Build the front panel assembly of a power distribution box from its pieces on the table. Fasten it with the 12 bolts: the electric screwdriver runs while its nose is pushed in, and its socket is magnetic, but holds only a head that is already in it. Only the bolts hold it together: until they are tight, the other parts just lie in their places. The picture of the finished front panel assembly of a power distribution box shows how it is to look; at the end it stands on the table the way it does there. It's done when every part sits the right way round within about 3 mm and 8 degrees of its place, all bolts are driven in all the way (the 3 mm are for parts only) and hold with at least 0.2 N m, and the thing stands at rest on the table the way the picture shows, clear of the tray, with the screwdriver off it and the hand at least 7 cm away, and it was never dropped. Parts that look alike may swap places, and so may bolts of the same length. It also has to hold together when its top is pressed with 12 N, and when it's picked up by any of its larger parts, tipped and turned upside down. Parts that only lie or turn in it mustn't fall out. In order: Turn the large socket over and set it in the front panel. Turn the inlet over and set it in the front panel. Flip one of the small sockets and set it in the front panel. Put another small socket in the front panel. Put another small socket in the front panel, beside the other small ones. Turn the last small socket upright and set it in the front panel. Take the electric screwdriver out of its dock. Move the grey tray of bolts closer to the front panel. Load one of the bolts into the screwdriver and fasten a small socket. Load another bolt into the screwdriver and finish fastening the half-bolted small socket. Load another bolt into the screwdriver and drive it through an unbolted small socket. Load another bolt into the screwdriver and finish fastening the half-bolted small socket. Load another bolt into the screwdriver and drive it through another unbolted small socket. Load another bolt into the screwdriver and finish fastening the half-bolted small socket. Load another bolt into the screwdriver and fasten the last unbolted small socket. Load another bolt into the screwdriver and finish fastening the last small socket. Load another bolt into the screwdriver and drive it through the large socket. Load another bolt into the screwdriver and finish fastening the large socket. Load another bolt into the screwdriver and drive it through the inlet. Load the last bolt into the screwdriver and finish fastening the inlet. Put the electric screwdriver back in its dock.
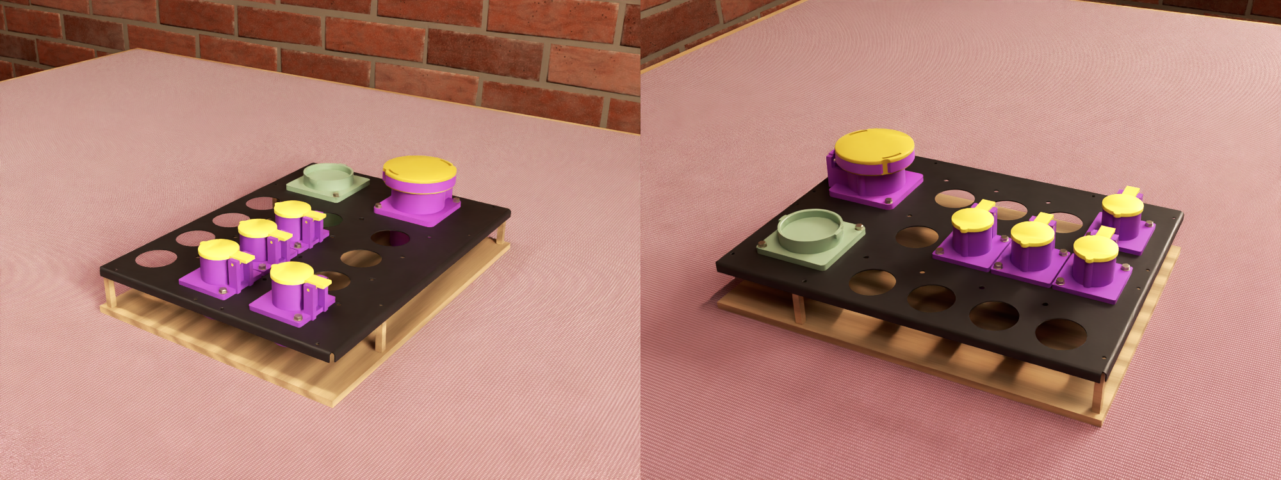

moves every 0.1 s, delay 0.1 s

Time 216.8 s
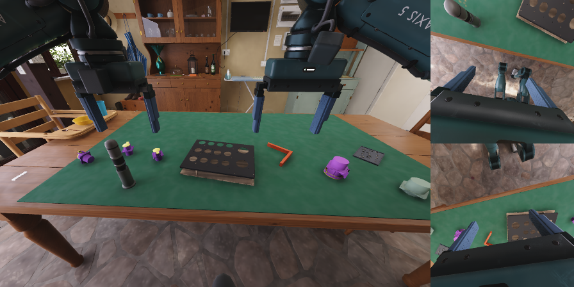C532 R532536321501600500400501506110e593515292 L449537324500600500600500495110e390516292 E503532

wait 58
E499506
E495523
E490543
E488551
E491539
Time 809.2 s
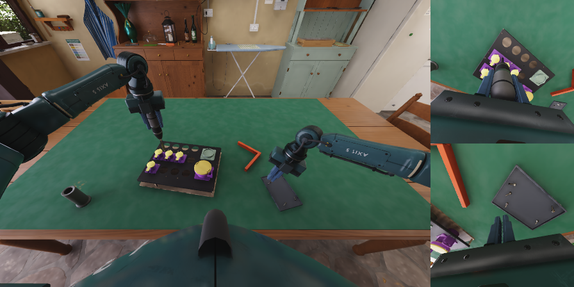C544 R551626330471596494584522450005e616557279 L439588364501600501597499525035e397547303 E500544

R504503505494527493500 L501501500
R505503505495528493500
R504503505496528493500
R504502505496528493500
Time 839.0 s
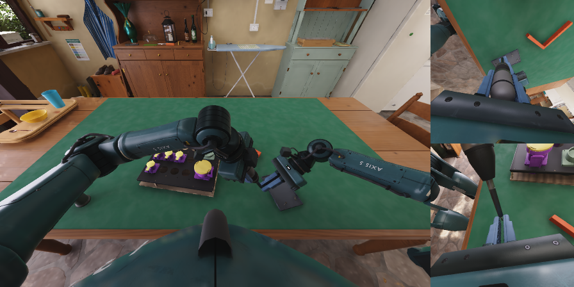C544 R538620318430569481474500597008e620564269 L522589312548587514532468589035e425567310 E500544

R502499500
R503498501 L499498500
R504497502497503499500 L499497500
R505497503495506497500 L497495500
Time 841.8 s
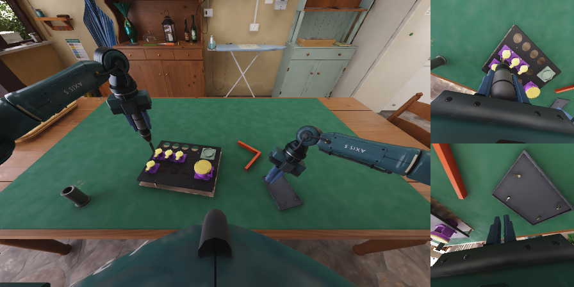C544 R549626328462591483582525449008e615556281 L429584357501600501597499526035e388546296 E500544

R503503504490526491500 L494510502
R502504505491524491500 L499508501
R502506504493521492500
R502508503494517493500
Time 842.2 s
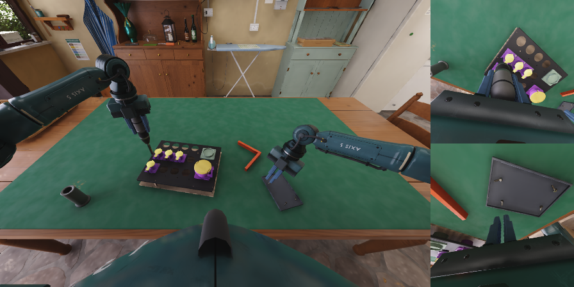C544 R550627329468593483561507421008e613556283 L428588357500600500597500525035e387547296 E500544

R502509501496513495500
R501508501497509497500
R501507500
R500505500
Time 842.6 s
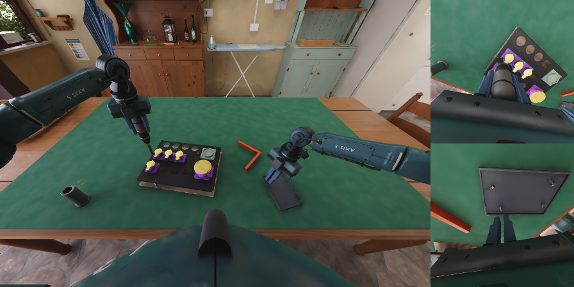C544 R550631330470594483550500413008e612557284 L428588357500600500597500525035e387547296 E500544

R501503500
hold
hold
hold
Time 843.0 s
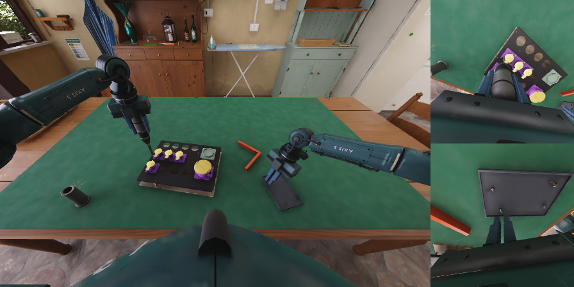C544 R550631330470594483550500413008e612557284 L428588357500600500597500525035e387547296 E500544

hold
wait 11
R500501499500502500500
R499503499500504499500
R500505500500505499500
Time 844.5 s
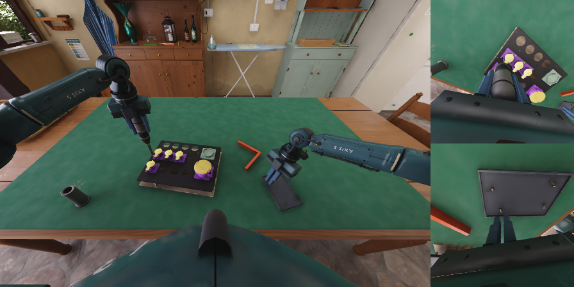C544 R550632330470594483548500413008e612557284 L428588357500600500597500525035e387547296 E500544

R500505500
R501505500
R500504500
R500503500
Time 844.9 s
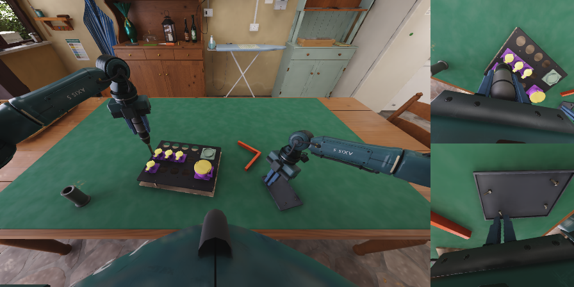C544 R550634330470594484545500411008e612558284 L428588357500600500597500525035e387547296 E500544

R500503500
R500502500
R500502500
hold
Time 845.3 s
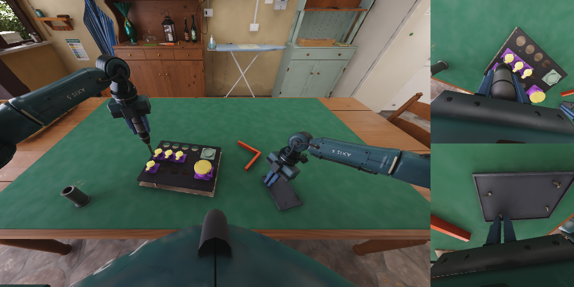C544 R550635330470594484545500411008e612559284 L428588357500600500597500525035e387547296 E500544

R500501500
R500501500
R500502500
R500500500
hold
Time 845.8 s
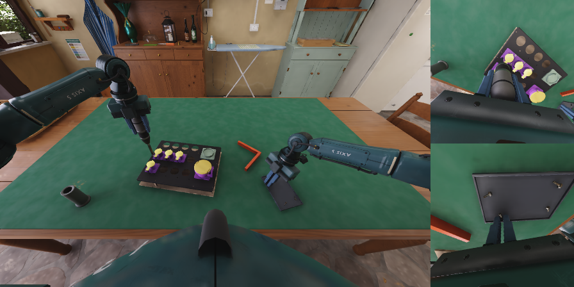C544 R550635330470594484545500411008e612559284 L428588357500600500597500525035e387547296 E500544

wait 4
R500500500500500500492
hold
hold
hold
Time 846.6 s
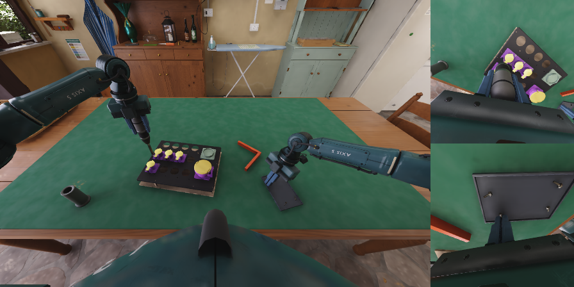C544 R550635330470594484545500411002e612559284 L428588357500600500597500525035e387547296 E500544

hold
hold
hold
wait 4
R502500500
